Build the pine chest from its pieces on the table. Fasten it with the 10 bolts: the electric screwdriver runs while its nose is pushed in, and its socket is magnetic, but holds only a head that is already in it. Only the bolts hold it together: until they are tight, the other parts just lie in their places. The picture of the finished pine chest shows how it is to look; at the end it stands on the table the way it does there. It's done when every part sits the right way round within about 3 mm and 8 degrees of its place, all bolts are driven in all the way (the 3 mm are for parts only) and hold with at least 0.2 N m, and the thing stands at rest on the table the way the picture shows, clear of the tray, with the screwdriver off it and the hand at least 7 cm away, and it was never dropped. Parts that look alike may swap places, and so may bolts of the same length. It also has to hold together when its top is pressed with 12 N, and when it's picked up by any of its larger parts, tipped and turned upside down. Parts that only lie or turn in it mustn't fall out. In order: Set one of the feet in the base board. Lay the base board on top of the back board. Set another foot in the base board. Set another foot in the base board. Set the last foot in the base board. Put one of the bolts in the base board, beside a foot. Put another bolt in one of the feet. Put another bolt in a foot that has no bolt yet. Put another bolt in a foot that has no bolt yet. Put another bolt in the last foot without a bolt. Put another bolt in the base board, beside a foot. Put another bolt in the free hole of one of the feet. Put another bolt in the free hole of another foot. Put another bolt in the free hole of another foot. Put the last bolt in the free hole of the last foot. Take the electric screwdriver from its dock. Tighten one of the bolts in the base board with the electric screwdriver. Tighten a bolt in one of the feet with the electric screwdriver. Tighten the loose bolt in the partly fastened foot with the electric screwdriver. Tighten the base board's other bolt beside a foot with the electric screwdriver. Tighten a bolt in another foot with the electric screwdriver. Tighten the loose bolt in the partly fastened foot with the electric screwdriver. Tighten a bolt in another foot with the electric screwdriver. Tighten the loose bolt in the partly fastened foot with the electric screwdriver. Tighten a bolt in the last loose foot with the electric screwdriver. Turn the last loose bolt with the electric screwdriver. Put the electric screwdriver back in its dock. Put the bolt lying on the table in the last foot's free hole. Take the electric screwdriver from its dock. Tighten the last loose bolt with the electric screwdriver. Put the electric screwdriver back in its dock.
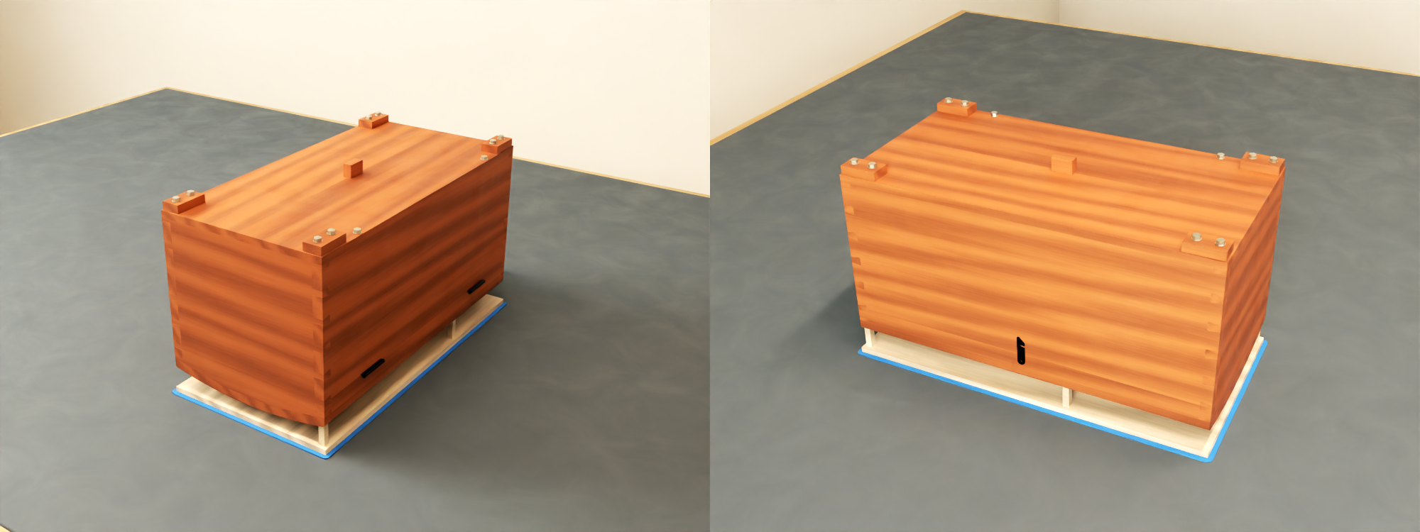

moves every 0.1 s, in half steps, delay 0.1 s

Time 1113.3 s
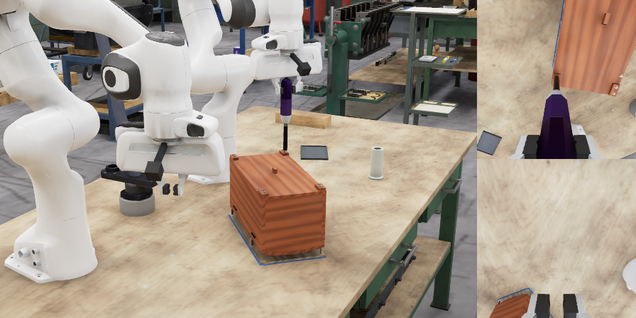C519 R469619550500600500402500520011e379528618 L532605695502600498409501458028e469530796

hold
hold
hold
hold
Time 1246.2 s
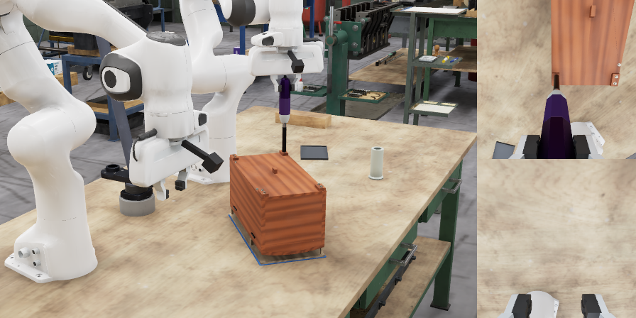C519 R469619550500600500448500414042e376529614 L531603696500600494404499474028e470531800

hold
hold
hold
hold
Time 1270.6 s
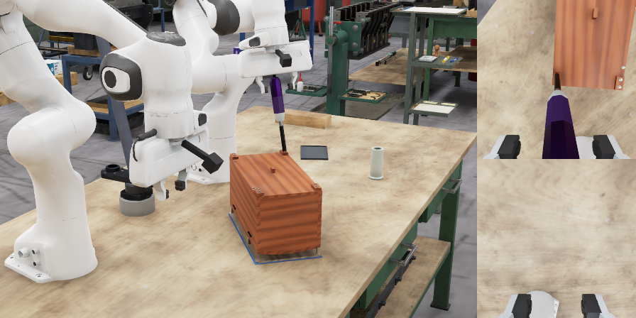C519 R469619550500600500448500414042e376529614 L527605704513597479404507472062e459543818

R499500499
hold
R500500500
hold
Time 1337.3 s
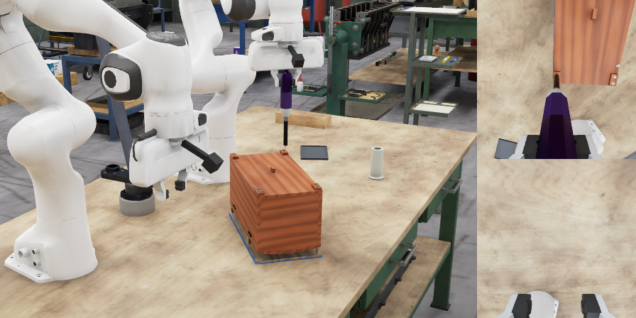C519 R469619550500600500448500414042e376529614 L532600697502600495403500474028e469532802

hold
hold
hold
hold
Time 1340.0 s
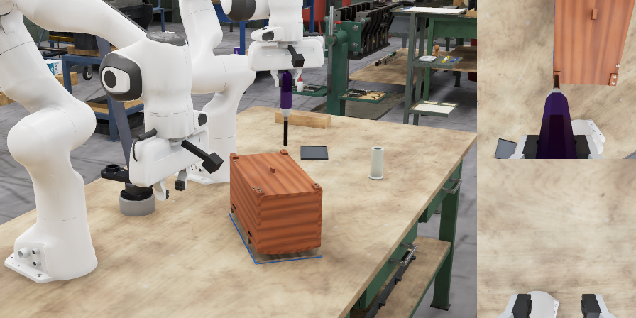C519 R469619550500600500448500414042e376529614 L532600697502600495403500474028e469532802

hold
hold
hold
hold
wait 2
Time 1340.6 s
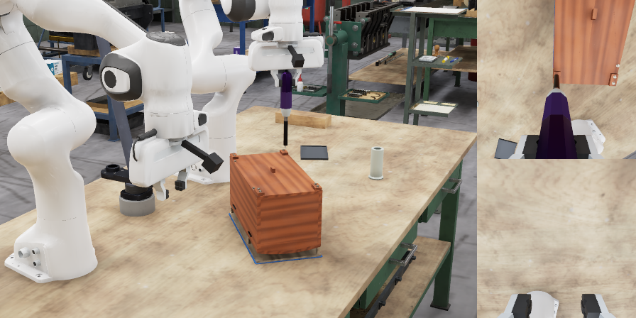C519 R469619550500600500448500414042e376529614 L532600697502600495403500474028e469532802

hold
hold
hold
hold
hold
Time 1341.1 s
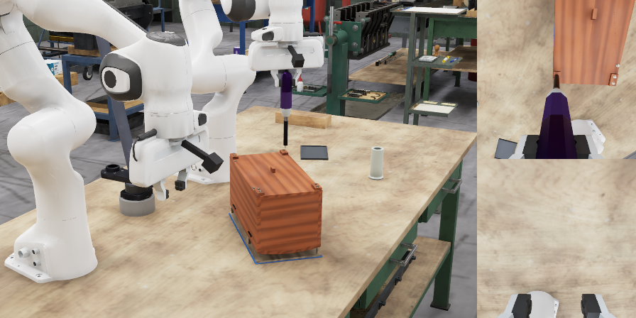C519 R469619550500600500448500414042e376529614 L532600697502600495403500474028e469532802

hold
hold
hold
hold
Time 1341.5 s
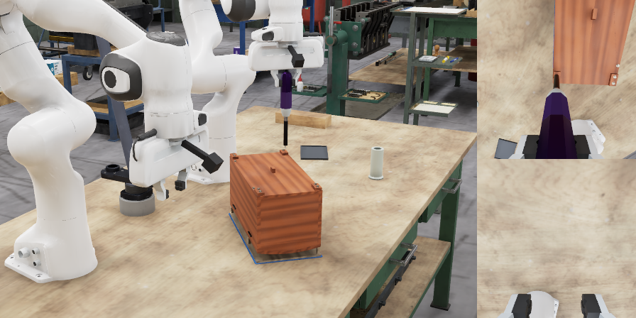C519 R469619550500600500448500414042e376529614 L532600697502600495403500474028e469532802

hold
hold
hold
hold
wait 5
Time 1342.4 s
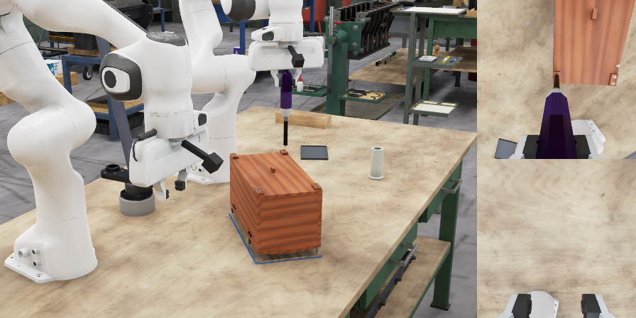C519 R469619550500600500448500414042e376529614 L532600697502600495403500474028e469532802

hold
hold
hold
hold
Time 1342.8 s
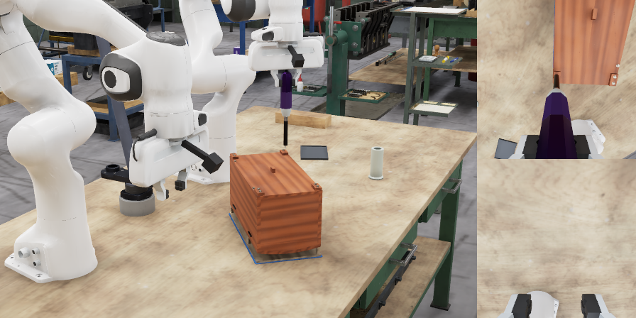C519 R469619550500600500448500414042e376529614 L532600697502600495403500474028e469532802

hold
hold
hold
hold
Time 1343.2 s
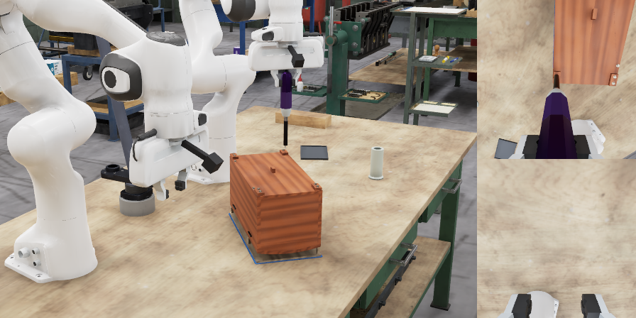C519 R469619550500600500448500414042e376529614 L532600697502600495403500474028e469532802

hold
hold
hold
hold
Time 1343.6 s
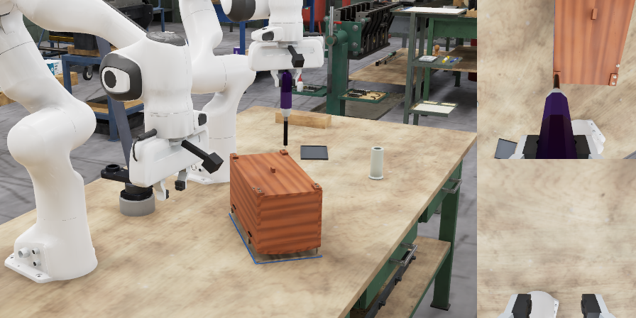C519 R469619550500600500448500414042e376529614 L532600697502600495403500474028e469532802

hold
hold
hold
hold
hold
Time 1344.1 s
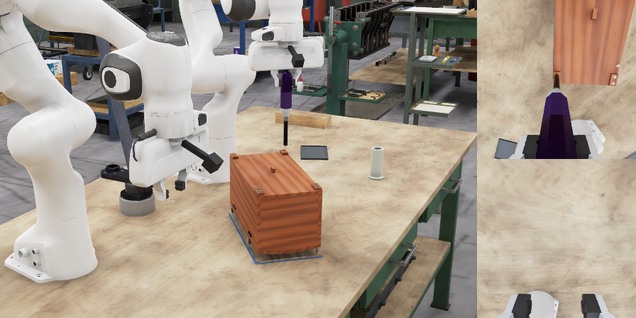C519 R469619550500600500448500414042e376529614 L532600697502600495403500474028e469532802

hold
L500498503
L498498507
L498496510
L498496510
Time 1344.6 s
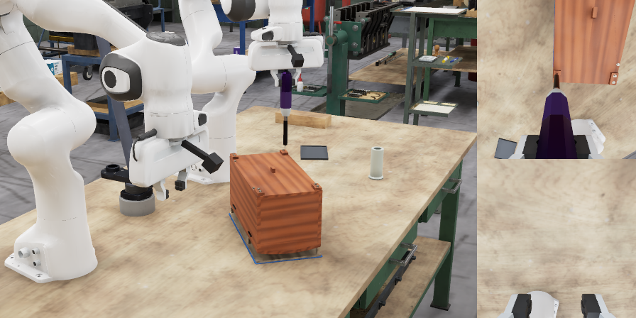C519 R469619550500600500448500414042e376529614 L532600698502600494403500474028e469532803

L498496510
hold
hold
hold
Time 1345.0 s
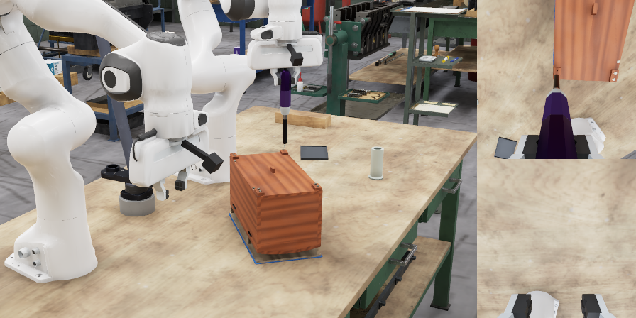C519 R469619550500600500448500414042e376529614 L531600699502600495403500474028e468533804

hold
hold
hold
hold
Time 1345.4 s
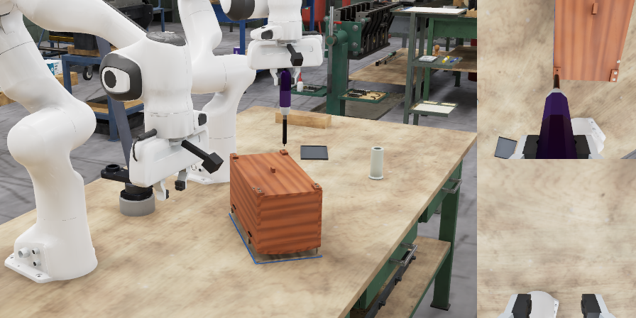C519 R469619550500600500448500414042e376529614 L531600699502600495403500474028e468533804

hold
hold
hold
hold
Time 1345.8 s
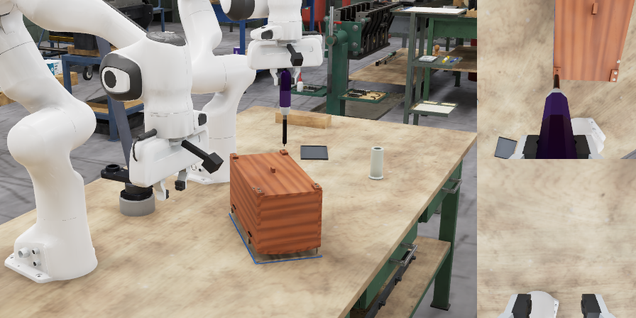C519 R469619550500600500448500414042e376529614 L531600699502600495403500474028e468533804

hold
hold
hold
hold
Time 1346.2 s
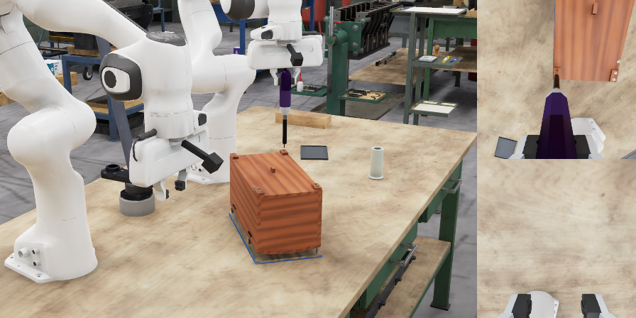C519 R469619550500600500448500414042e376529614 L531600699502600495403500474028e468533804

hold
hold
hold
hold
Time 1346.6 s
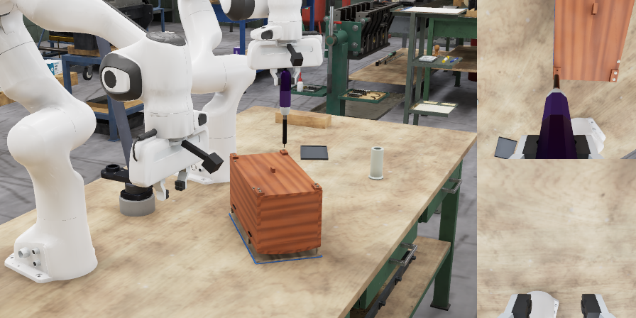C519 R469619550500600500448500414042e376529614 L531600699502600495403500474028e468533804

hold
hold
hold
hold
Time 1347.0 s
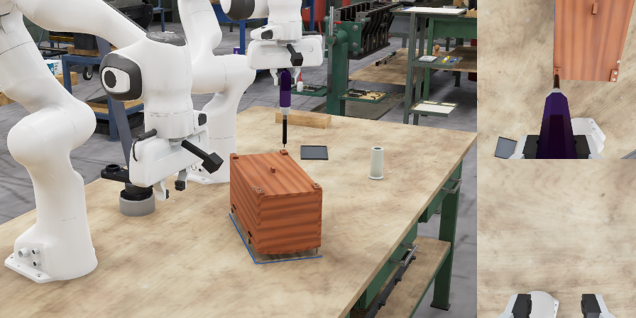C519 R469619550500600500448500414042e376529614 L531600699502600495403500474028e468533804

hold
hold
hold
hold
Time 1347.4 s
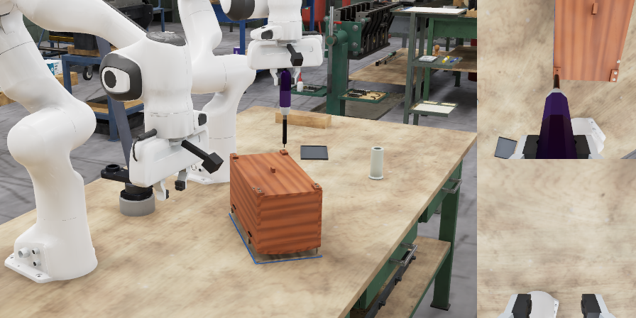C519 R469619550500600500448500414042e376529614 L531600699502600495403500474028e468533804

hold
hold
hold
hold
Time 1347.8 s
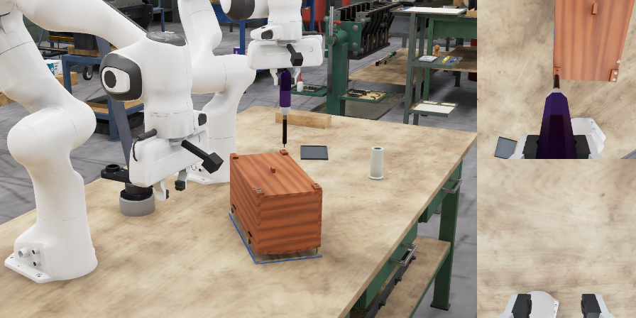C519 R469619550500600500448500414042e376529614 L531600699502600495403500474028e468533804

hold
hold
hold
hold
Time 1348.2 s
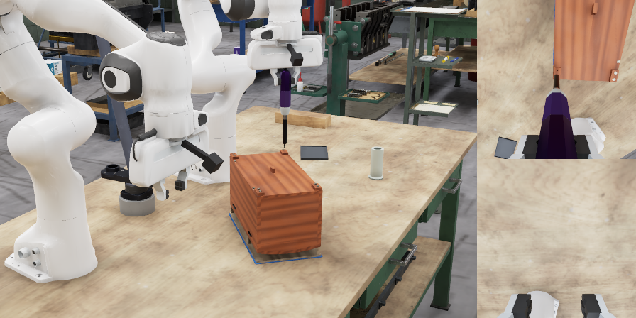C519 R469619550500600500448500414042e376529614 L531600699502600495403500474028e468533804

hold
hold
hold
hold
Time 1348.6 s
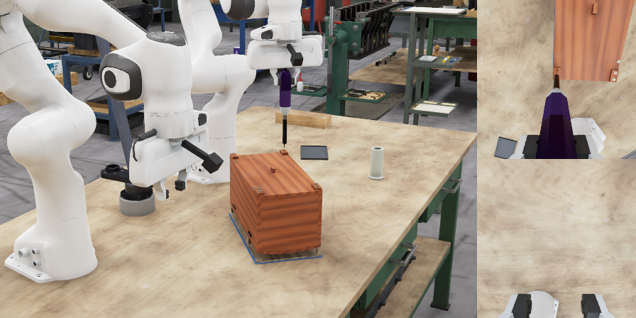C519 R469619550500600500448500414042e376529614 L531600699502600495403500474028e468533804

hold
hold
hold
hold
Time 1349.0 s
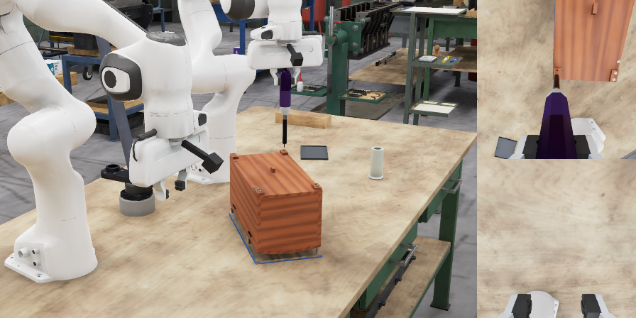C519 R469619550500600500448500414042e376529614 L531600699502600495403500474028e468533804

hold
hold
hold
hold
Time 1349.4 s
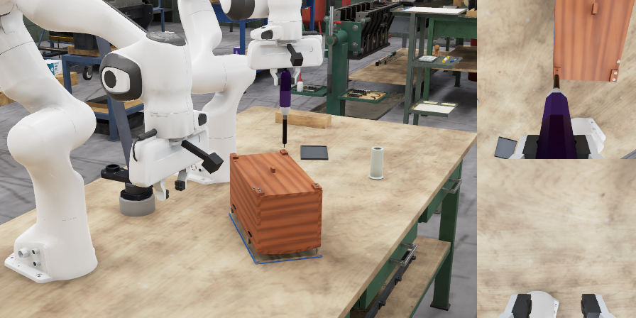C519 R469619550500600500448500414042e376529614 L531600699502600495403500474028e468533804

hold
hold
hold
hold
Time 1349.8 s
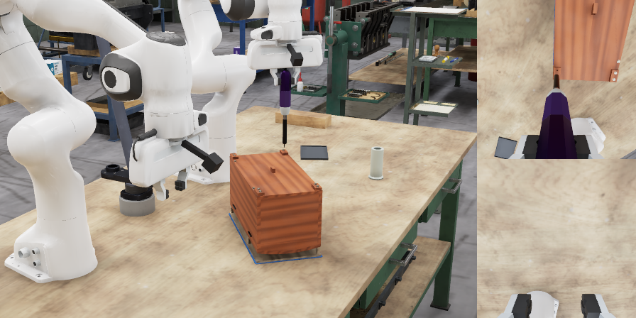C519 R469619550500600500448500414042e376529614 L531600699502600495403500474028e468533804

hold
hold
hold
hold
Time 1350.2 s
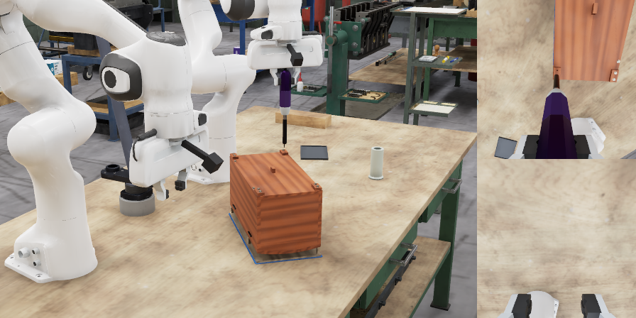C519 R469619550500600500448500414042e376529614 L531600699502600495403500474028e468533804

hold
hold
hold
hold
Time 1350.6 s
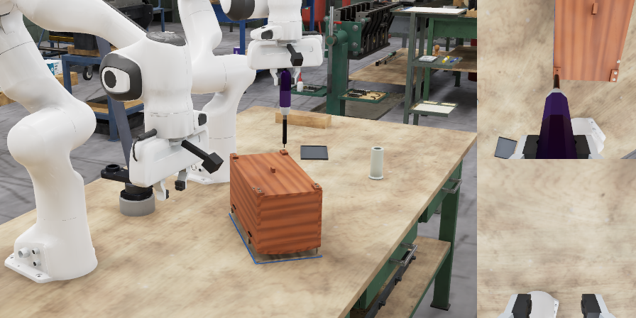C519 R469619550500600500448500414042e376529614 L531600699502600495403500474028e468533804

hold
hold
hold
hold
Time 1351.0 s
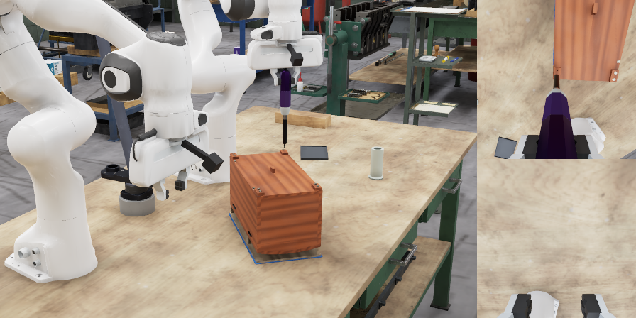C519 R469619550500600500448500414042e376529614 L531600699502600495403500474028e468533804

hold
hold
hold
hold
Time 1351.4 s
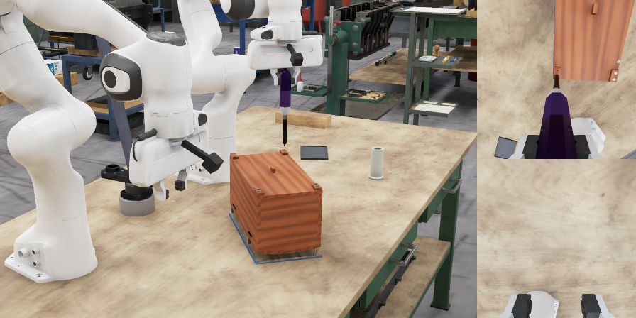C519 R469619550500600500448500414042e376529614 L531600699502600495403500474028e468533804

hold
hold
hold
hold
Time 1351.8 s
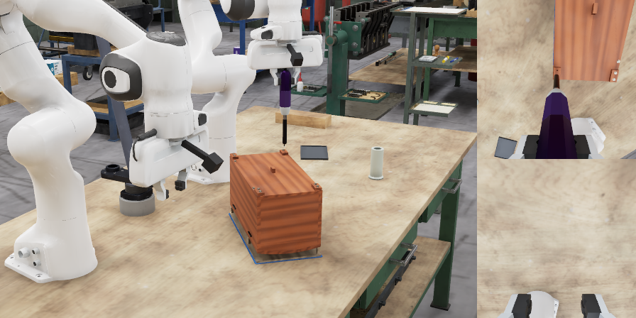C519 R469619550500600500448500414042e376529614 L531600699502600495403500474028e468533804

hold
hold
hold
hold
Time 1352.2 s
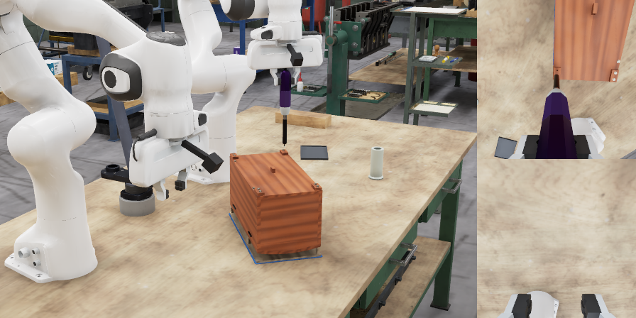C519 R469619550500600500448500414042e376529614 L531600699502600495403500474028e468533804

hold
hold
hold
hold
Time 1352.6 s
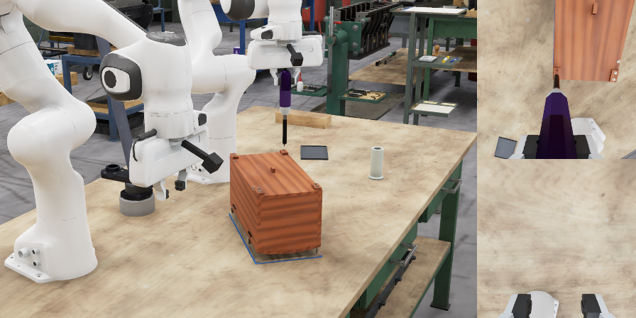C519 R469619550500600500448500414042e376529614 L531600699502600495403500474028e468533804

hold
hold
hold
hold
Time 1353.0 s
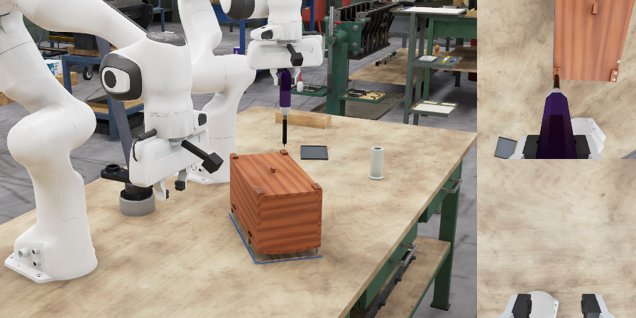C519 R469619550500600500448500414042e376529614 L531600699502600495403500474028e468533804

hold
hold
hold
hold
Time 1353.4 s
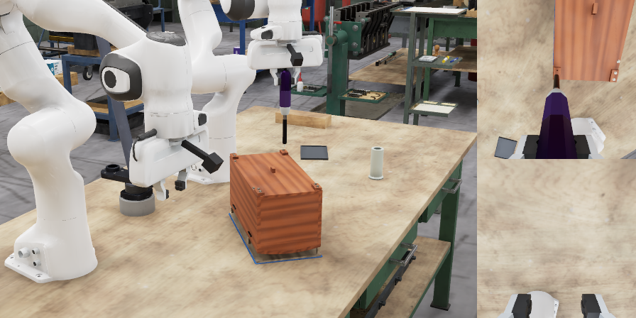C519 R469619550500600500448500414042e376529614 L531600699502600495403500474028e468533804

hold
hold
hold
hold
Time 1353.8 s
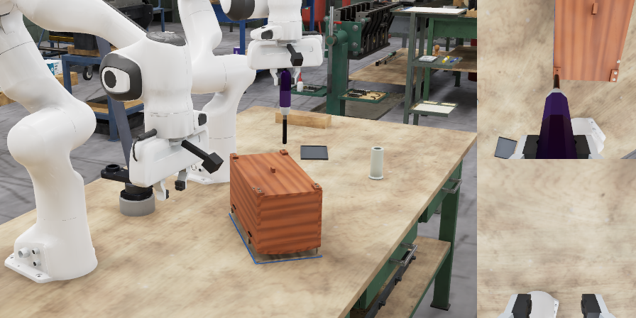C519 R469619550500600500448500414042e376529614 L531600699502600495403500474028e468533804

hold
hold
hold
hold
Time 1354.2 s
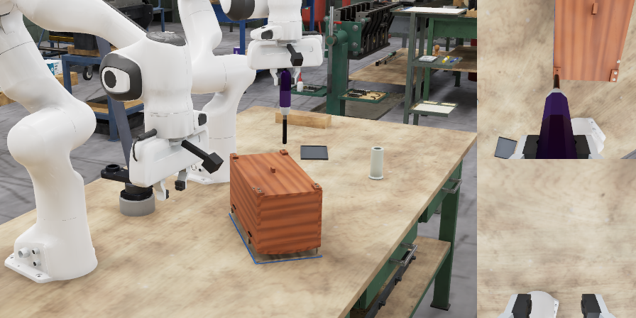C519 R469619550500600500448500414042e376529614 L531600699502600495403500474028e468533804

hold
hold
hold
hold
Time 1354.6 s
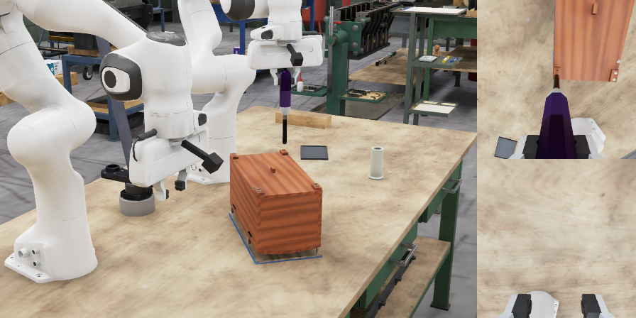C519 R469619550500600500448500414042e376529614 L531600699502600495403500474028e468533804

hold
hold
hold
hold
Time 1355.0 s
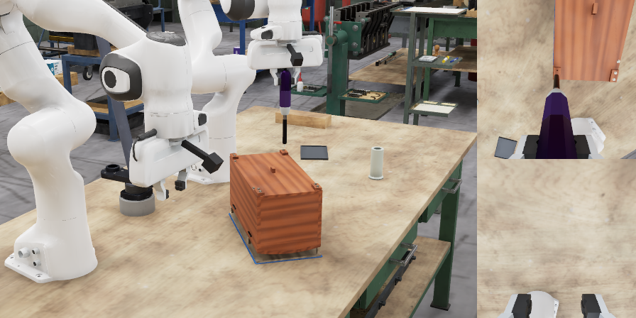C519 R469619550500600500448500414042e376529614 L531600699502600495403500474028e468533804

hold
hold
hold
hold
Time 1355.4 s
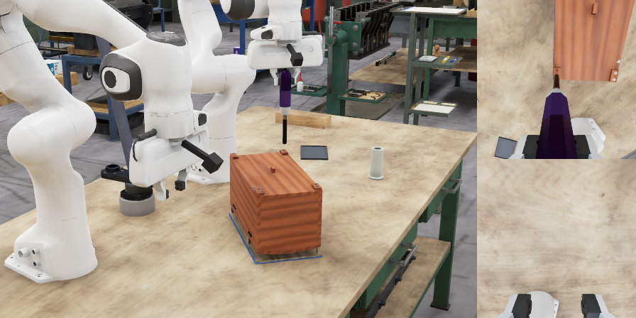C519 R469619550500600500448500414042e376529614 L531600699502600495403500474028e468533804

hold
hold
hold
hold
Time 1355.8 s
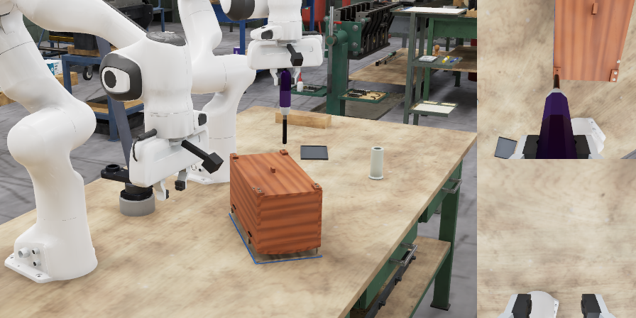C519 R469619550500600500448500414042e376529614 L531600699502600495403500474028e468533804

hold
hold
hold
hold
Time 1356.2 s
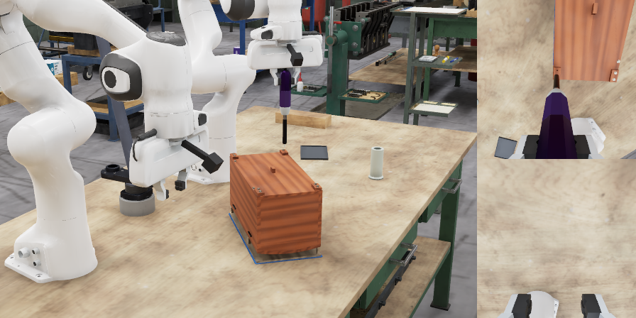C519 R469619550500600500448500414042e376529614 L531600699502600495403500474028e468533804

hold
hold
hold
hold
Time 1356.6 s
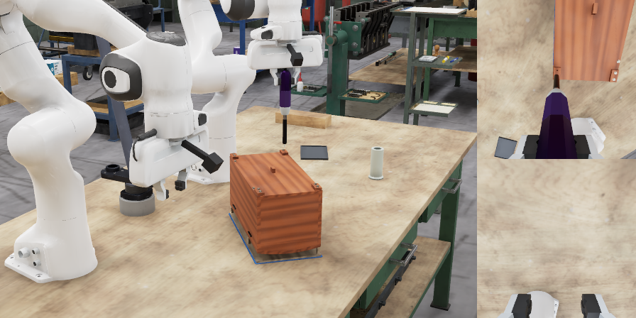C519 R469619550500600500448500414042e376529614 L531600699502600495403500474028e468533804

hold
hold
hold
hold
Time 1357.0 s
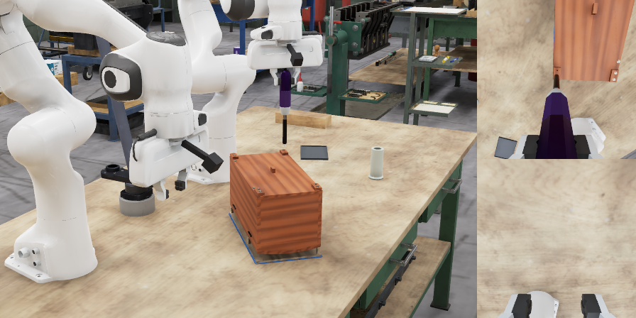C519 R469619550500600500448500414042e376529614 L531600699502600495403500474028e468533804

hold
hold
hold
hold
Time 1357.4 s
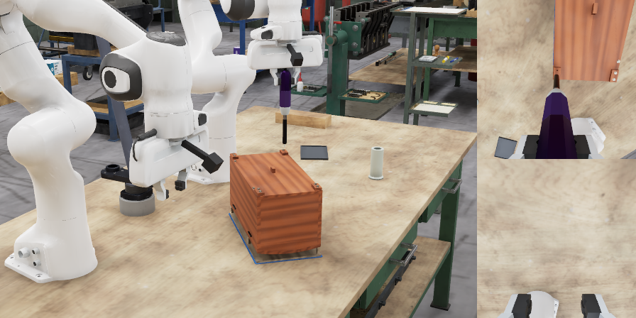C519 R469619550500600500448500414042e376529614 L531600699502600495403500474028e468533804

hold
hold
R500500500500502500473
R502500506502502506500 L500496500
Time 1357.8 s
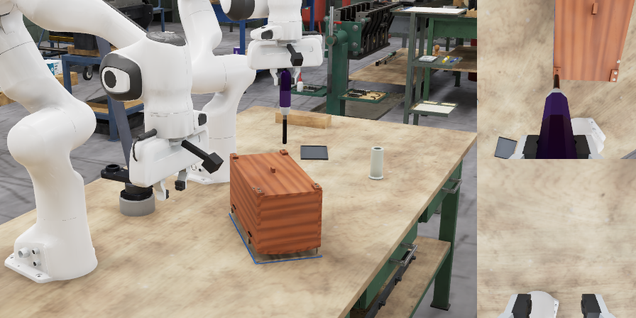C519 R469619550500600500448500415042e376529614 L531600699502600495403500474028e468533804

R506502516506502510500 L500492500
R514502533513504521500 L500484497
R518502548519510531500 L498480491
R529502565527516540500 L496474480
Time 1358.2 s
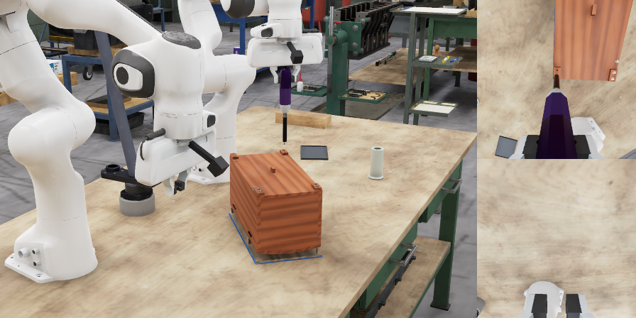C519 R472619556486599509445500417015e384527612 L531597699502600494404500474028e468533804

R535502581535520549500 L495470464
R541504597542526553500 L493466447
R546504606548534554500 L491464433
R549502609551542548500 L488462420
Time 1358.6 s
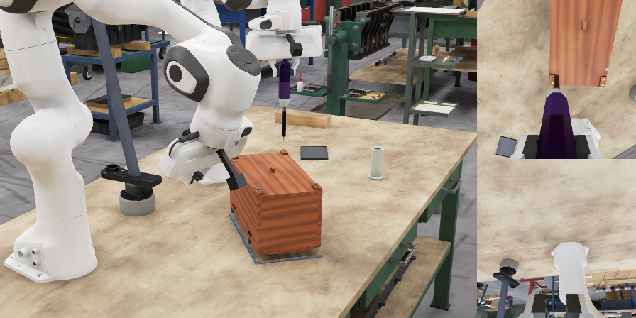C519 R480620575459582540430500429015e408527608 L530590688502600495404500474028e472530797

R552502609553548541500 L486464408
R553500608552552534500 L485466401
R553500608551556527500 L486466400
R556500608549562518500 L486468406
